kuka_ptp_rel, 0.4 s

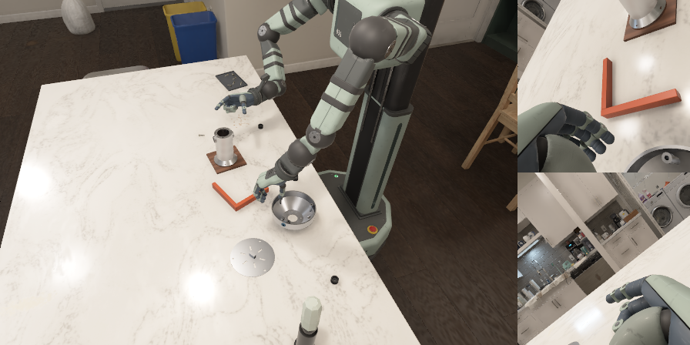R joints 49 31 66 97 -69 27 -45, 515 -24 912, 52 85 1, 85 -52 0, 61, tips 13 -11 103, 13 89 104, 5 37 63, -8 34 55. L joints 121 33 -8 98 -17 -4 -61, 490 338 850, -11 7 -99, -85 50 13, 34, tips 13 -16 104, 18 -62 105, 3 -63 105, -10 -63 102. Torso joints 763. Base. Camera 733 978 1613, -22 -68 -70, -95 31 -1

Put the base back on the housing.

R: GRIP(61.2)
L: PTP_REL {A1 -5.30, A2 0.21, A3 1.66, A4 -3.05, A5 -1.34, A6 1.09, A7 -0.68}
L: GRIP(31.1)
L: SET_thumb({thumb_x -0.2, thumb_y -3.8, thumb_z -0.6})
L: SET_index({index_x 0.2, index_y 1.5, index_z -0.3})
L: SET_middle({middle_x 0.3, middle_y 1.2, middle_z -0.5})
L: SET_ring({ring_x 0.0, ring_y 2.2, ring_z 0.0})
